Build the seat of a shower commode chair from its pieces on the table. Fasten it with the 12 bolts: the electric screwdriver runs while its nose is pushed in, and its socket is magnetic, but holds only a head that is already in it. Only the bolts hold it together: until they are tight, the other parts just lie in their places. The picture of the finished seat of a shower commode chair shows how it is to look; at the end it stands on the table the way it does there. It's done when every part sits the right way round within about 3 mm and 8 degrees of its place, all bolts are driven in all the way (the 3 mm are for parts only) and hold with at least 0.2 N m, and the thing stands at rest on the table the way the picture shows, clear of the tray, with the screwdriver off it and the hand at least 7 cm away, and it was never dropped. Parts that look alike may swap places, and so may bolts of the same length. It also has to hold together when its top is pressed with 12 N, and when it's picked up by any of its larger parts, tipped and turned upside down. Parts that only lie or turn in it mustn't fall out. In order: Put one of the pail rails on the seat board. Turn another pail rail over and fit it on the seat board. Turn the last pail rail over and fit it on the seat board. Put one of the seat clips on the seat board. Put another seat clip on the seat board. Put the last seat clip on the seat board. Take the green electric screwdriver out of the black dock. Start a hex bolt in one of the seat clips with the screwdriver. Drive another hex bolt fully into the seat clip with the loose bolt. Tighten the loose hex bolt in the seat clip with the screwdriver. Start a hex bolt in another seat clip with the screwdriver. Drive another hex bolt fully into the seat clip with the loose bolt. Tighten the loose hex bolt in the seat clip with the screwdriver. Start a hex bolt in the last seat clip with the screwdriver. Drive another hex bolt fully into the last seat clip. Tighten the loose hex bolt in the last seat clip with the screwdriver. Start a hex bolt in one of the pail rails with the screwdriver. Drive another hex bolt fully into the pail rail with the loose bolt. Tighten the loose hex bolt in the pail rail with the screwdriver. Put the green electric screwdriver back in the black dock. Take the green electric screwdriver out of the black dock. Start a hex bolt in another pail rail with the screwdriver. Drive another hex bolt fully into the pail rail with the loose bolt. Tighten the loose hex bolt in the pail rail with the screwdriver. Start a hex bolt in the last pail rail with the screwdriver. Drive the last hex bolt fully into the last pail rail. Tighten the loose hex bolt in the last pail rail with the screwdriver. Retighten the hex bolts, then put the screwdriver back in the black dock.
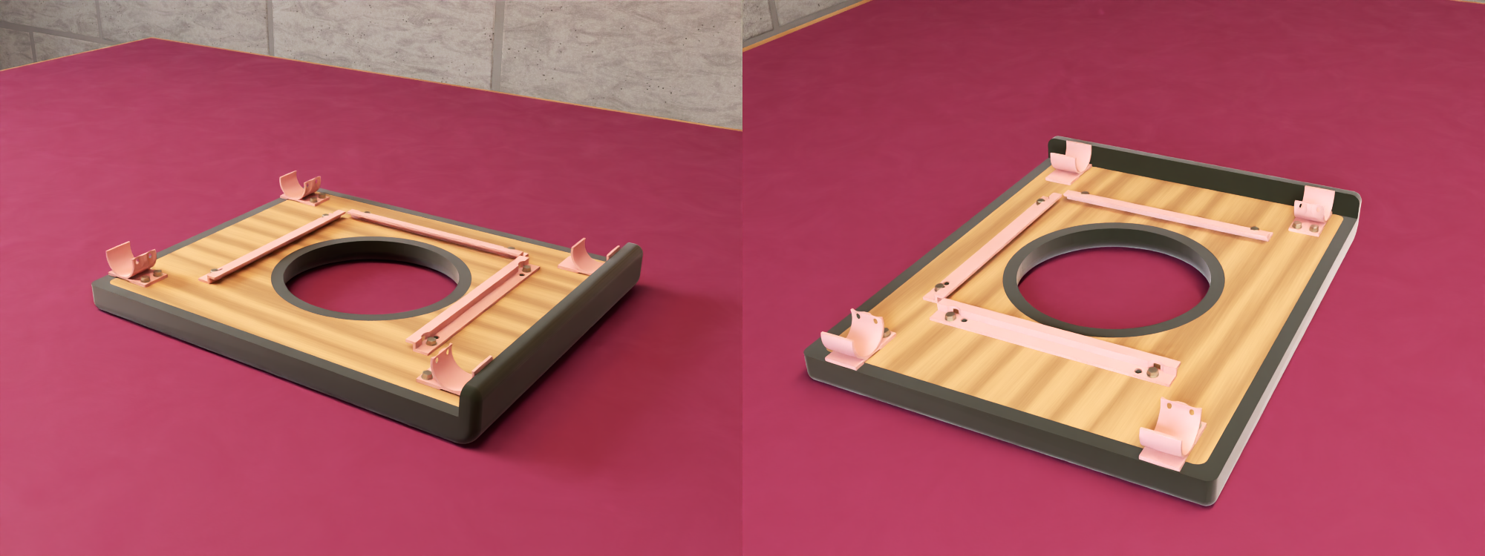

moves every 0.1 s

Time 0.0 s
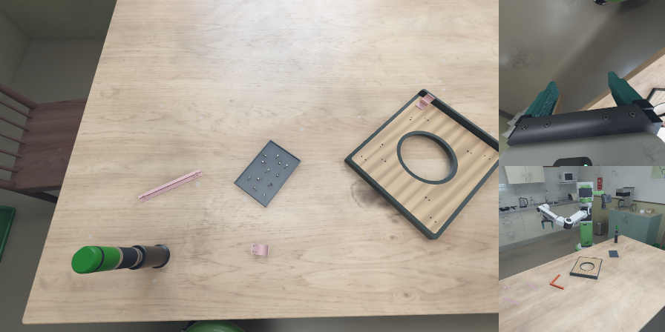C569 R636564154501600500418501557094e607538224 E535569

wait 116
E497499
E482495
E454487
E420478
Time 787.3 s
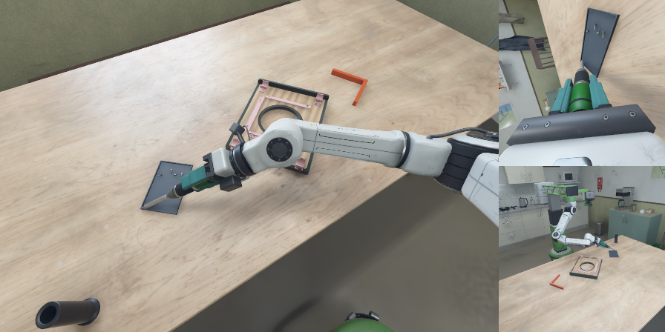C559 R467616307416553488551584517031e597582299 E469559

R497499498473515497500
R497499498481510498500
R497498498489506499500
R500495498494503500500
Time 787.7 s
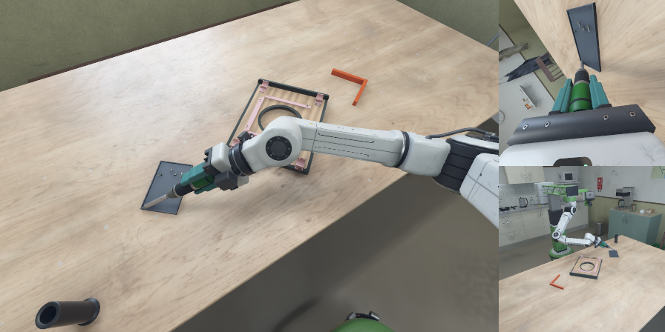C559 R467616307416554489555582485031e597582299 E469559

R500491498498500498500
R495483497500499492500
R489474496502500484500
R479469493504500475500
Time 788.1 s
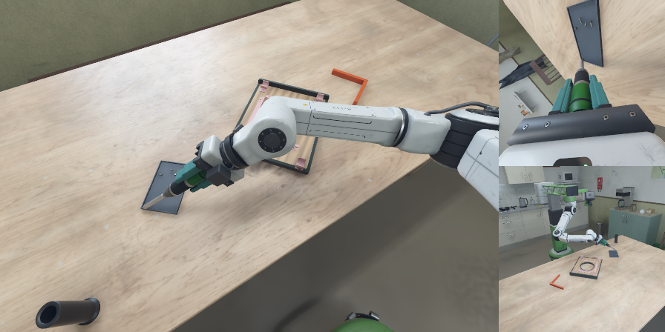C559 R465609305424564488565574484031e592572309 E469559

R470469491506500470500
R463471489506500468500
R460474489506500468500
R458479489505500468500
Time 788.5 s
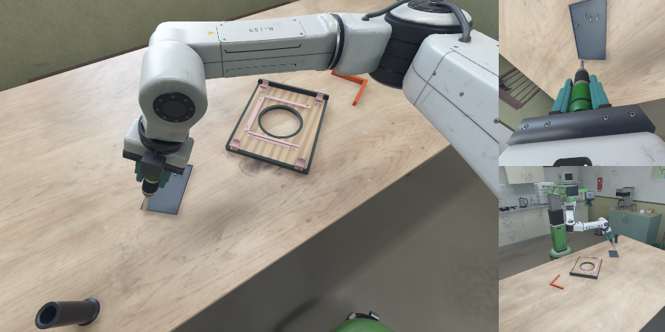C559 R451598301461592494592538489030e552543327 E469559

R457484489505500469500
R464489490505500475500
R475493493504500483500
R487497497502500491500
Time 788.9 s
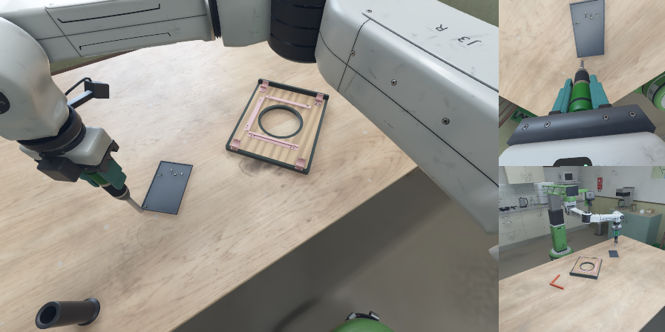C559 R436593297498600501600502491031e516530319 E469559

hold
hold
hold
hold
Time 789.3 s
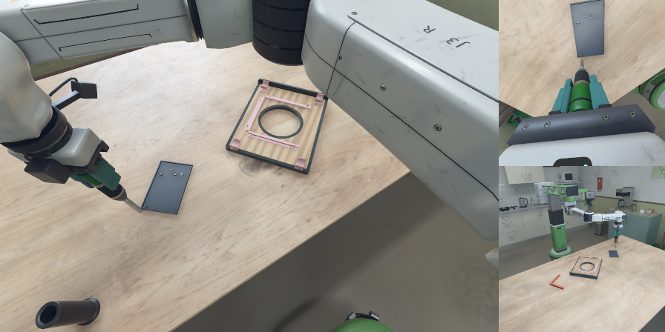C559 R435593297500600501600500491031e513529317 E469559

hold
hold
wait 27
Re500505500
Re500512499
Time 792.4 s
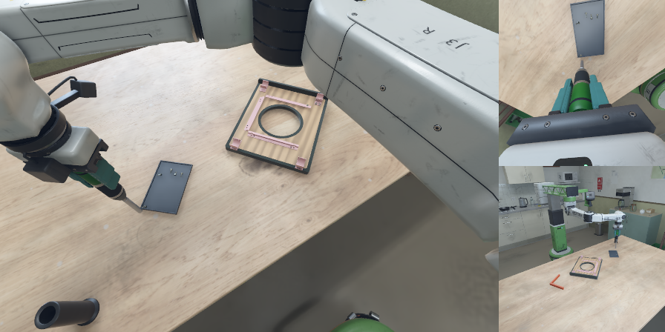C559 R435593297500600501600500491031e514530317 E469559

Re500516499
R501499500500499500500e501514500
R503501501500496502500
R506497502500490504500
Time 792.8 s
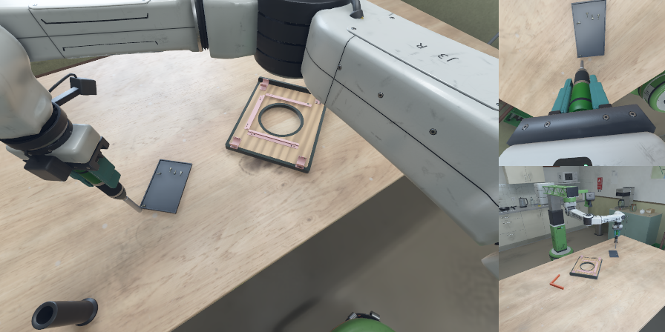C559 R434589298498600501600502496031e514532318 E469559

R512498503500481508500
R516502503500473511500
R519503504501469514500
R519503504503467515500
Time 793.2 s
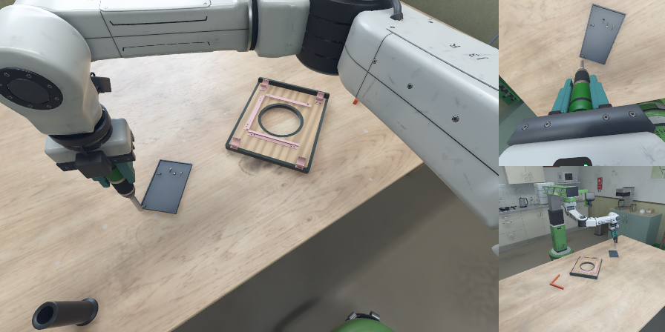C559 R441591299481598498592519535031e528535324 E469559

R520504505506466515500
R520506504507466515500
R520506505509467516500
R519507505510468516500
